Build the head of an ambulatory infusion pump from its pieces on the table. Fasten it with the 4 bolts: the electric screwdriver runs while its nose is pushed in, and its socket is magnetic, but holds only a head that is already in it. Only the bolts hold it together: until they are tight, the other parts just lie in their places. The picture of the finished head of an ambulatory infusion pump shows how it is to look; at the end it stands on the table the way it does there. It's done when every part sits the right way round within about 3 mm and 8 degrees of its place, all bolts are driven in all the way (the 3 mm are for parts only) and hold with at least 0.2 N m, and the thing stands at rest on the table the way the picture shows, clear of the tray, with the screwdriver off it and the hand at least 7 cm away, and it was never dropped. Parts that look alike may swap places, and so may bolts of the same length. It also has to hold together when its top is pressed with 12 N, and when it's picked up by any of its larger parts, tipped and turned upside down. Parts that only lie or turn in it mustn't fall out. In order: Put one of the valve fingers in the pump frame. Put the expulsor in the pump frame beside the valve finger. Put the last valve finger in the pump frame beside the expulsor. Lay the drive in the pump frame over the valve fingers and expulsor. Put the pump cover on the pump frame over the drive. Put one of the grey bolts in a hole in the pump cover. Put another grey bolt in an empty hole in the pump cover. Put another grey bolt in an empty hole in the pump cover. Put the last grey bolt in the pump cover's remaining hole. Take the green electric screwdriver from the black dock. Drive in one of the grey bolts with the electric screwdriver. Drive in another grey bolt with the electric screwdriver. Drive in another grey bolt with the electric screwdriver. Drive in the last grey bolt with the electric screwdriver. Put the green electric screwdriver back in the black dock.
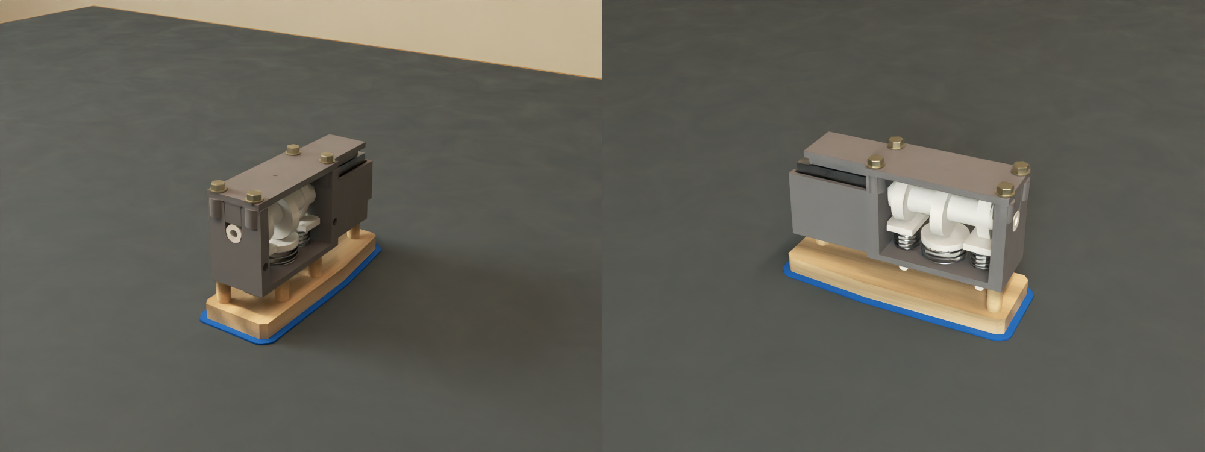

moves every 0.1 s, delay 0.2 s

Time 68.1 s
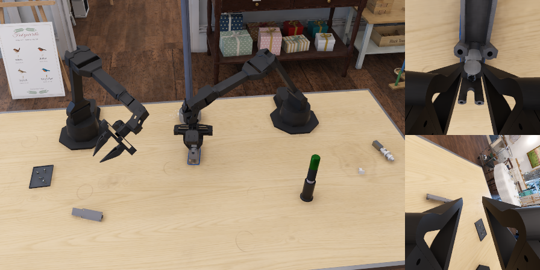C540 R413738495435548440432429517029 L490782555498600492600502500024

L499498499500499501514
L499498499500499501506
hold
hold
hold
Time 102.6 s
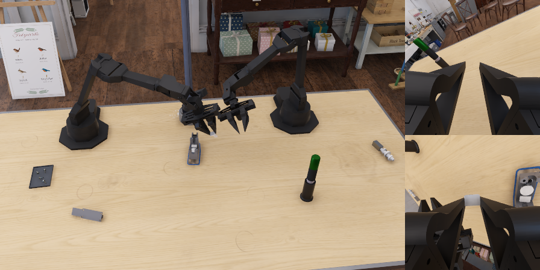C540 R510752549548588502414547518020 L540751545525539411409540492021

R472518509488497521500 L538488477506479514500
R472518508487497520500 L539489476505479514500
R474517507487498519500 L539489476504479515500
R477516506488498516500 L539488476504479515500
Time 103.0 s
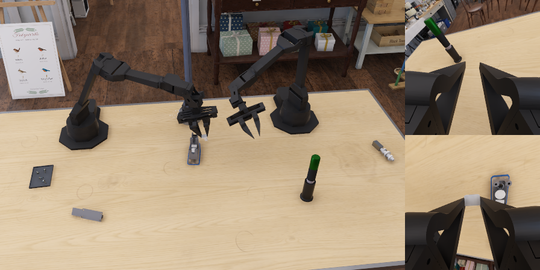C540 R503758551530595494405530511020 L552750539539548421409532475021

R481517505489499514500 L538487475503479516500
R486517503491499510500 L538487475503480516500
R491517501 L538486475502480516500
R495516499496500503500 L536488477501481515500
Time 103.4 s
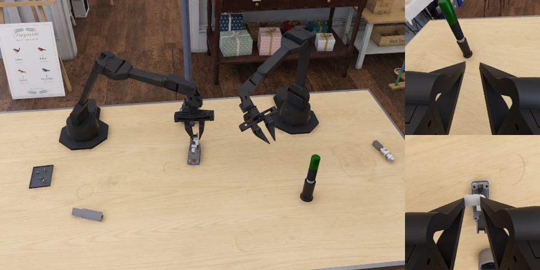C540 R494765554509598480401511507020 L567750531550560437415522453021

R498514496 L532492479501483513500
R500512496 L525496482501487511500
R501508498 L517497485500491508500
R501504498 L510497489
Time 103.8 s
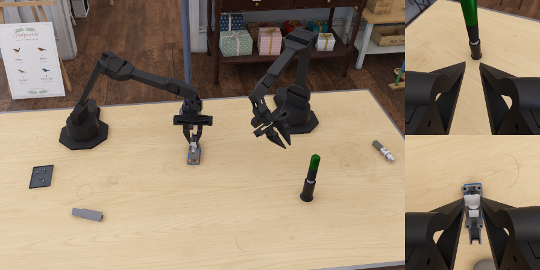C540 R492771553505597476400506506020 L579749524553569451424513436021

L504495493499497503500
hold
hold
hold
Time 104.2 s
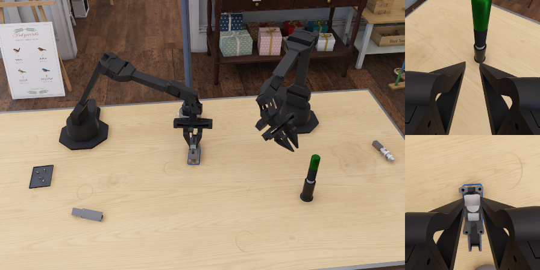C540 R492773553505597476400506506020 L583750522553572455428510432021

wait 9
R502496498
R503494497500500498500
R505493497500500497500
R505492496
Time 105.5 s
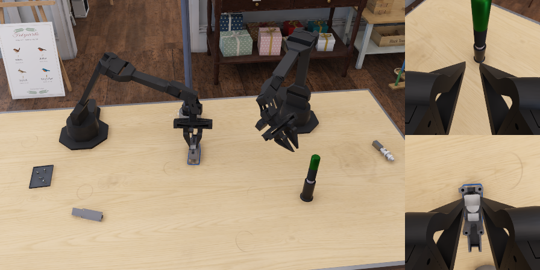C540 R492774553504597476400506506020 L583750522552572455428510431021

R505494496
R503496497500501498500
R502499498
R501500498
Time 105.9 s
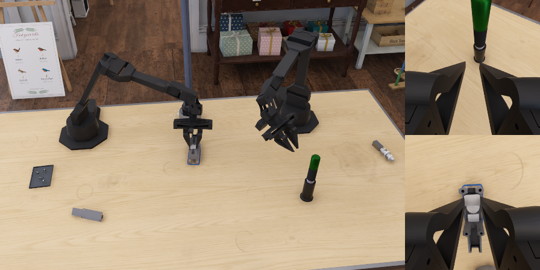C540 R493774553505597476400506506020 L583750522552572455428510431021

R501501498500500499500
R501502498
R501502499
R501500499
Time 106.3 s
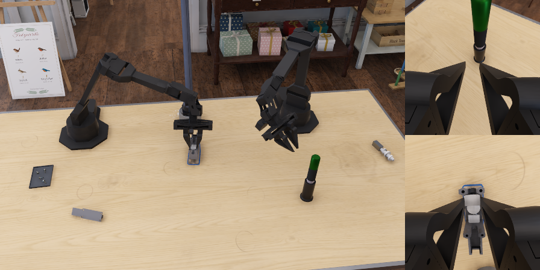C540 R493775553505597477400506506020 L583750522552572455428510431021

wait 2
R501497499
hold
R501498499
R501499499
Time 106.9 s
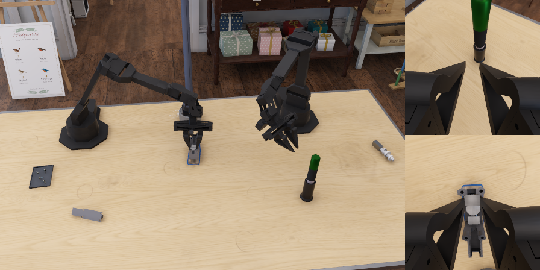C540 R493776553505597477400506506020 L583750522552572455428510431021

R501501499
R501503499
R501505499
R501506499
R501507499
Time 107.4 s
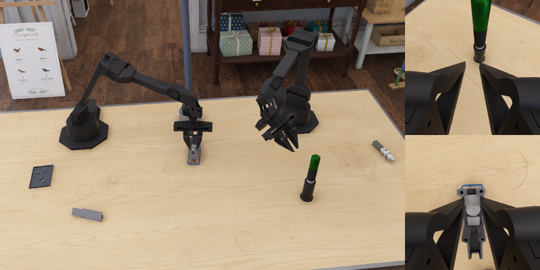C540 R493777553505597477400506506020 L583750522552572455428510431021

R501508499
R500508500
R499507500500500500500
R499505500
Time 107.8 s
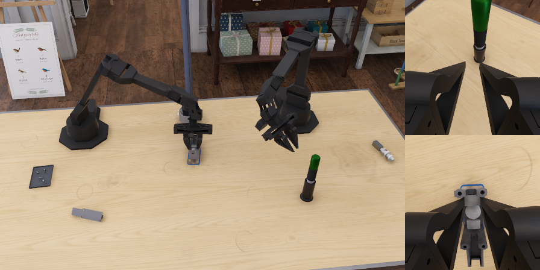C540 R493780553505597477400506506020 L583750522552572455428510431021

hold
hold
hold
hold
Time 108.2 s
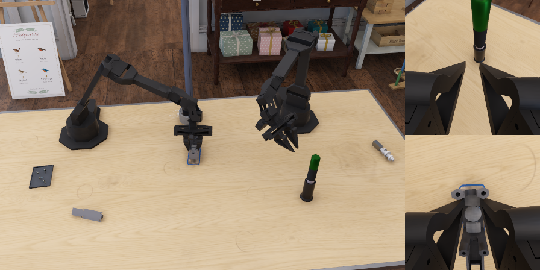C540 R493782553505597477400507506020 L583750522552572455428510431021

R500498500500500499500
R503491500499500498500
R504488499499500497515
R504488499499500497506
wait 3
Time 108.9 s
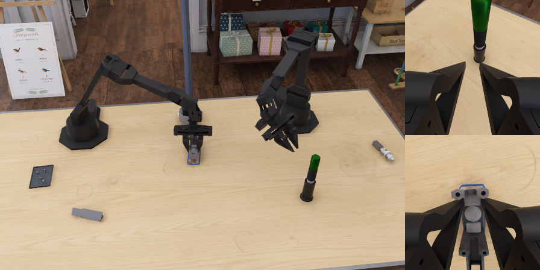C540 R493782553505597477400507506026 L583750522552572455428510431021

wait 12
R504487500
R505483500499500496500 L504494500498498502500
R506476502499500495500 L510493503498494504529
R506468503 L520495507498488506500
R506460503499499495500 L530497510499483509500
R506451503 L540499514499476512500
R506445502 L548502517499471514500
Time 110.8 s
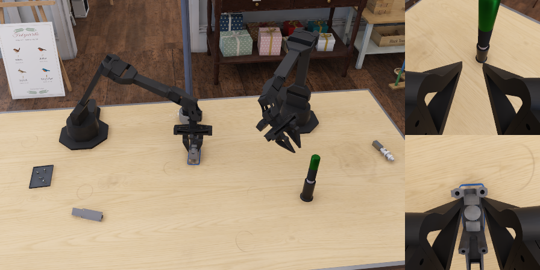C540 R492780553505597477400506506026 L587751523553575460434507425040

R505446501 L553505519499466516500
R504451500 L554507520498464516500
R504461500 L554507520497463517500
R504469500 L553507521496463516500
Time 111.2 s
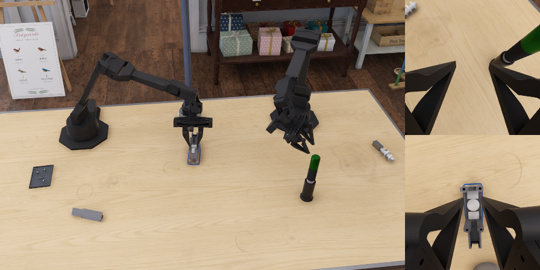C540 R493770553505597477400506505026 L602755528551583479464499407050

L553506520495463516500
L552506520494463515500
L552506518494462515500
L553508515494462514500
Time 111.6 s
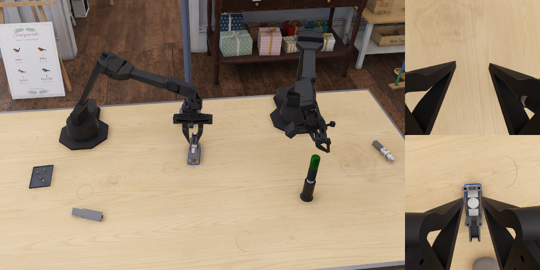C540 R492768554505597477400506505026 L620759535541591497505494400050

L553508514493462514500
L552509513492462513500
L551508513492462513500
L551508513491462512500
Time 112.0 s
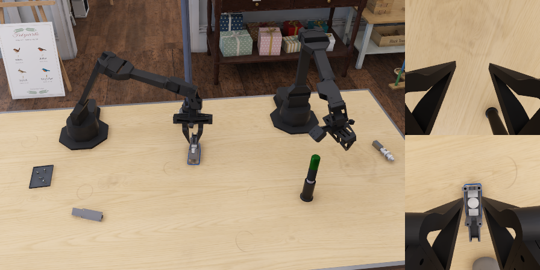C540 R492768554505597477400506505026 L635763541528596506543494410050

L552507512491462512500
L553507512490462511500
L554506512490462510500
L554506513490462509500
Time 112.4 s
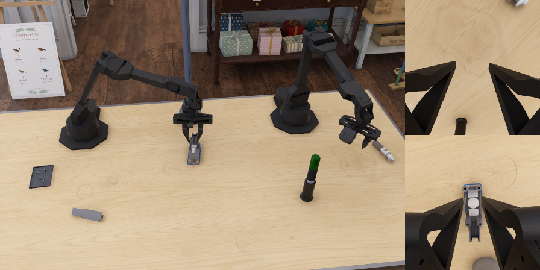C540 R492768554505597477400506505026 L653767547509599507580497440050

L555506512489462509500
L555506512489462509500
L556506512489462508500
L555506512489462508500
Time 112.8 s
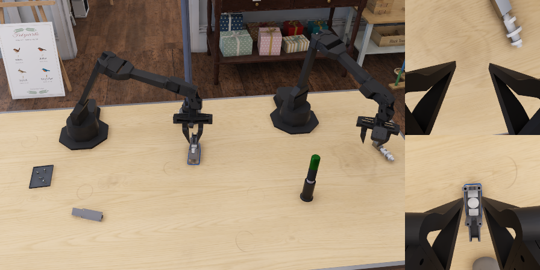C540 R492768554505597477400506505026 L669771553496600499598504479050

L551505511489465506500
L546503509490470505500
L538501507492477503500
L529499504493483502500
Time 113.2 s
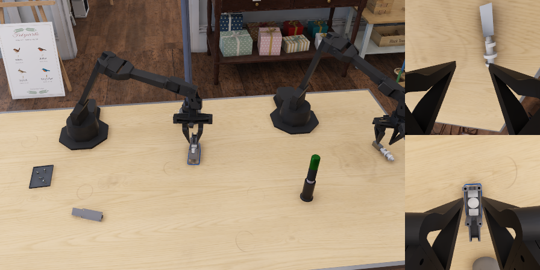C540 R493768554505597477400507505026 L684774558490598486598513518050

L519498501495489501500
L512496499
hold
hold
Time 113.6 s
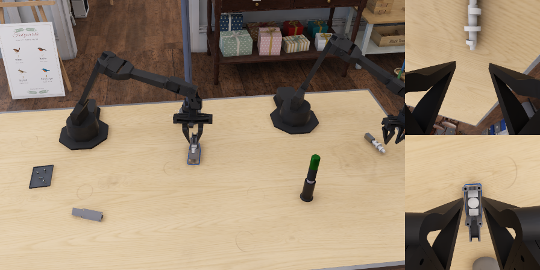C540 R493768554505597477400507505026 L691776560489597480593517532050

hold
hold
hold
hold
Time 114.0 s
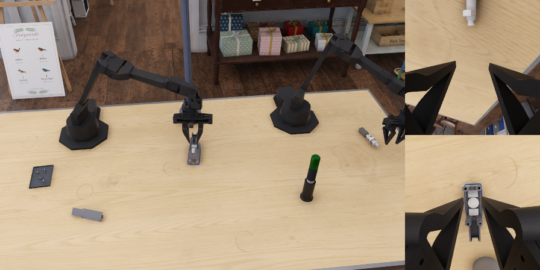C540 R493767554505597477400507505026 L691776560489597480593517532050

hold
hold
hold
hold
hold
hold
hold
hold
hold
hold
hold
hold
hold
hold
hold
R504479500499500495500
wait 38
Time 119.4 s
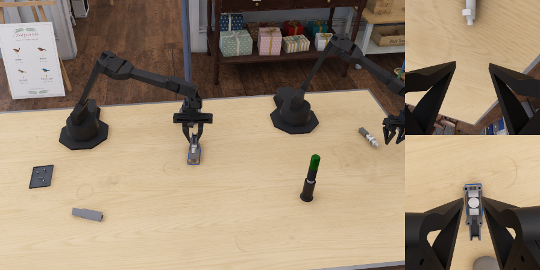C540 R493767554506597476400507505026 L691776560489597479593517532050

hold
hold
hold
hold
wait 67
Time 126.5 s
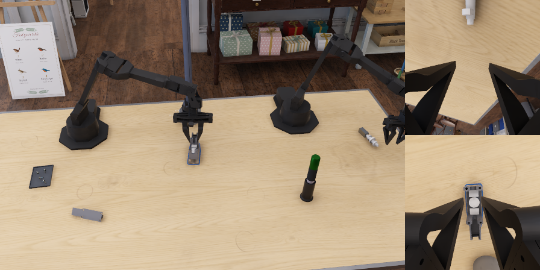C540 R493766554506597476400508505026 L691776560489597479593517532050

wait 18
L501492500500499497500
L498489503501499495500
L494488510503498491500
L489486517505498487500
L485487525507498484500
L480489532508498481500
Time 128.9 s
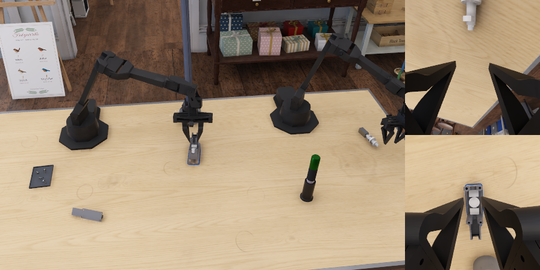C540 R493766554506597476400508505026 L689776563494598483593512535050

L479491534508499481500
L480492532506500481500
L484493526505501484500
L489493519503501487500
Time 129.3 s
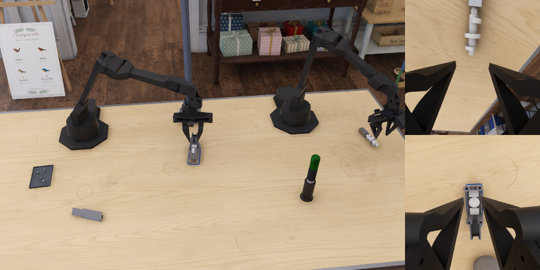C540 R493766554506597476400508505026 L682775573511599494592492538050

L493493511
hold
hold
hold
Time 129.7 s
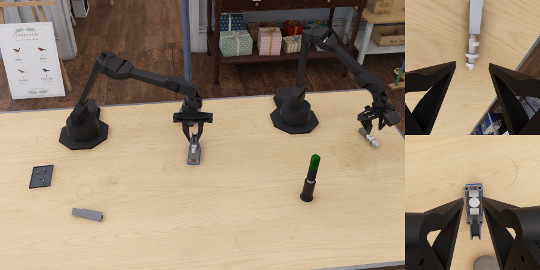C540 R493766554506597476400508505026 L678776579520598497591482537050

hold
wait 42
L502493498499500497490
L503500499498500498500
L504510500498500499500
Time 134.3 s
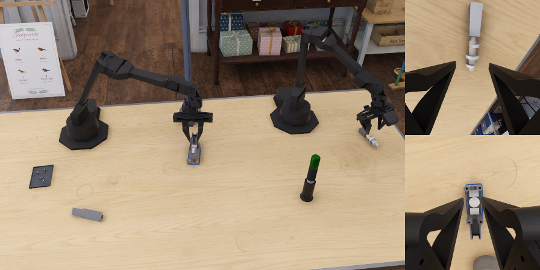C540 R493766554506597476400508505026 L678776579520598497591482536050

L505520501497499500500
L505527502497499500500
L506527502
L506523502
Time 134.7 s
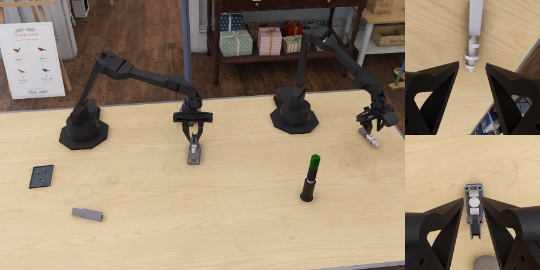C540 R493766554506597476400508505026 L679780579520598496591483537040

L505517501
L504513501500499499500
L503509500
L503506500
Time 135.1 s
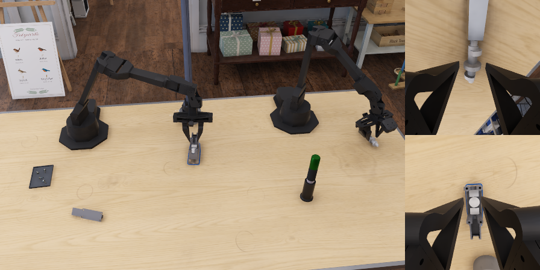C540 R493766554506597476400508505026 L680787580520598495591483537040

L502503500
hold
hold
hold
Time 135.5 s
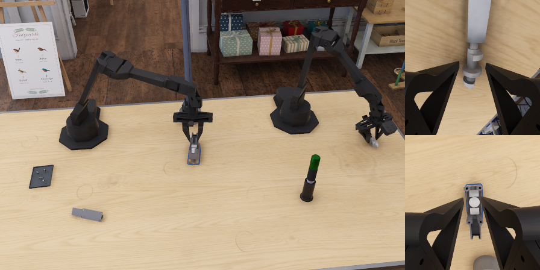C540 R493766554506597476400508505026 L681789580521598495591483538040

hold
L501499500499500499460
hold
hold
hold
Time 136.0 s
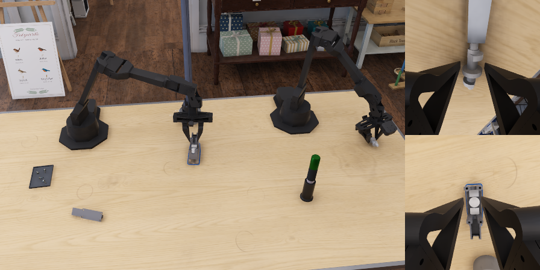C540 R493766554506597476400508505026 L681790580521598495591483538028

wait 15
R503483499500500495500 L503494499
R503479499501499494504 L505488498499500497500
R504473498502498491500 L505481497498500497500
R506465496503497488500 L504474495
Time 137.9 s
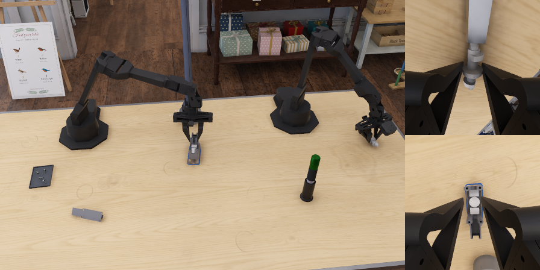C540 R493766554507597477400508505026 L680790580521598495591483537027

R507457495505497483500 L498467492497501499500
R509452495507496480500 L489464490496502502500
R510447495507496477500 L474466487494503508500
R511444494507496476500 L459469485492504513500
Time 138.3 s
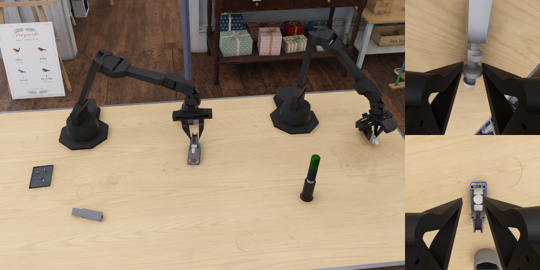C540 R495759553519597484402519502030 L678784579518598494592485537027

R511442495506497475500 L448471482491505517500
R511442496505497474500 L440473480490506520500
R511441496504498473500 L434476479491506522500
R511440496503498473500 L432477479491507523500
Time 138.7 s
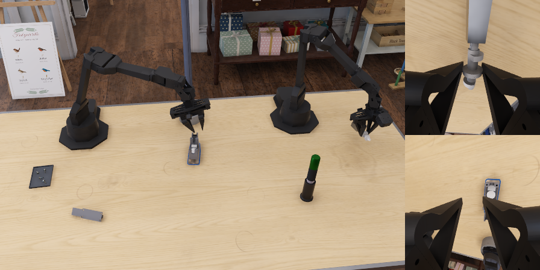C540 R499747551540591493409541499030 L664777575500599487594505533027

R510440496503500473500 L431477479491507523500
R508441496502501473500 L432477480491508524500
R507444496501501475500 L432477481491508524500
R505448496500502478500 L433477481492509525500
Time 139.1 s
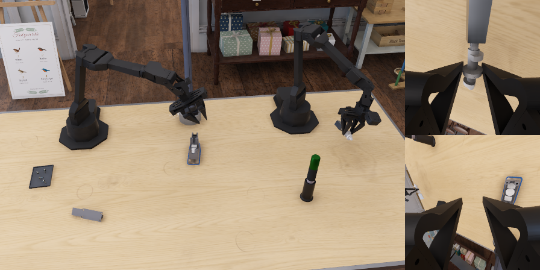C540 R502736550560580497420560500030 L645772569476595480592529525027

R503455496499502482500 L432477481493509526500
R501462497499502485500 L432477481494509527500
R500469499 L431478482495508527500
L431478482496509528500
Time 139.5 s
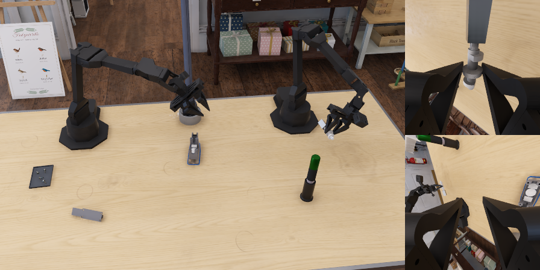C540 R505725549574567497433574501030 L623767563448583477582555514027

R497479500 L431478482496509528500
L431477482496509528500
L432476483496508528500
L433476484496508528500
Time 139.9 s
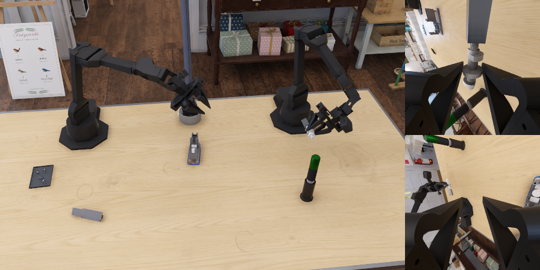C540 R505723549577564497436577502030 L599760557422560481560580502027

L434475483497508528500
L435474481497508527500
L436474480498507527500
L436474480498507527500
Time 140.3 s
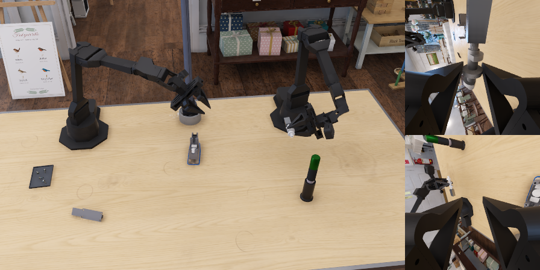C540 R505723549577564497436577502030 L578753552407534488535594495027

L436474480498506527500
L436473480498506527500
L436473480499505527500
L437472480499505527500
